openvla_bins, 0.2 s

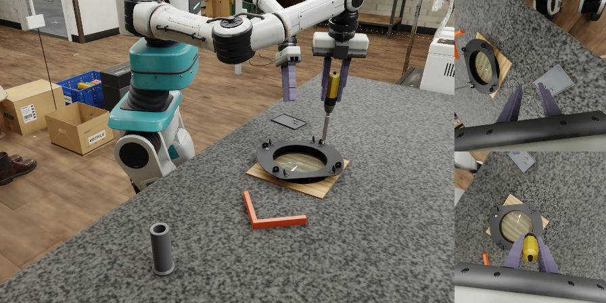R 280 -151 1089, 0 82 58, 99 6 -9, 29. L 218 -188 1413, 5 100 5, -19 -4 98, 40. Base. Camera 1400, 0 -87 -49

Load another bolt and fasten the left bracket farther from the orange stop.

141 144 114 118 127 129 38 133 135 132 142 166 126 79 128 128 128
